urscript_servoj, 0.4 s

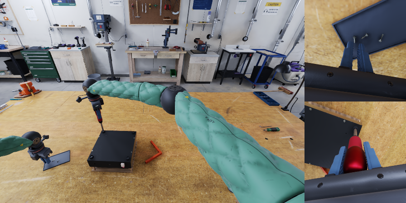R joints 85 -13 -95 54 -92 84 -53, 827 361 1033, -1 0 -100, 87 50 -1, 35. L joints 61 76 -92 89 -98 60 7, 650 685 791, 0 0 -100, -16 -99 0, 11. Torso joints 797. Camera 153 11 1577, 84 0 -54, 1 -100 1
servoj([1.4875, -0.2193, -1.6508, 0.9425, -1.5991, 1.4719, -0.9283]) # right
rq_move(175) # right
servoj([1.0706, 1.3210, -1.6104, 1.5536, -1.7086, 1.0394, 0.1198]) # left
rq_move(231) # left
set_torso([0.797])

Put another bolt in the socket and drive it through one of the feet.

servoj([1.4846, -0.2182, -1.6542, 0.9467, -1.6043, 1.4647, -0.9252]) # right
rq_move(198) # right
